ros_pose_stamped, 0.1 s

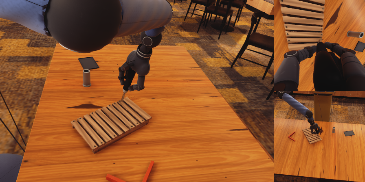R 754 -27 161, -19 25 -95, -47 83 31, 15, tips 0 -18 175, 15 24 178, -15 16 176. Base. Camera 592 -812 708, 20 79 -58, 98 -18 10
pose: {position: {x: 0.7542, y: -0.0275, z: 0.1613}, orientation: {x: 0.256, y: -0.954, z: -0.146, w: 0.059}}
gripper: {position: 0.0152}
thumb: {thumb_x: 0.0000, thumb_y: -0.0178, thumb_z: 0.1746}
index: {index_x: 0.0152, index_y: 0.0241, index_z: 0.1783}
middle: {middle_x: -0.0152, middle_y: 0.0156, middle_z: 0.1763}
base: {forward: 0.0000, left: 0.0000, turn_left: 0.000}

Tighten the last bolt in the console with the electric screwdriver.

pose: {position: {x: 0.7513, y: -0.0216, z: 0.1598}, orientation: {x: 0.256, y: -0.953, z: -0.149, w: 0.063}}
gripper: {position: 0.0000}
thumb: {thumb_x: 0.0000, thumb_y: 0.0001, thumb_z: 0.1666}
index: {index_x: 0.0152, index_y: 0.0046, index_z: 0.1717}
middle: {middle_x: -0.0152, middle_y: 0.0066, middle_z: 0.1731}
base: {forward: 0.0001, left: 0.0000, turn_left: 0.000}
